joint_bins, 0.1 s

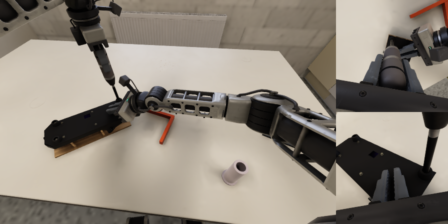R joints 60 12 -86 79 -112 21 -7, 492 165 77, 30 83 -48, 94 -34 1, 9. L joints 91 26 -79 70 -93 101 -21, 545 149 231, 1 -2 -100, -91 -42 0, 35. Torso joints 377. Base. Head -6 50. Camera 116 -8 486, 64 -7 -77, -10 -99 0

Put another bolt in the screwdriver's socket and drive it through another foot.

125 128 132 127 128 130 124 23 128 128 128 128 128 128 128 58 128 128 128 128 128 128
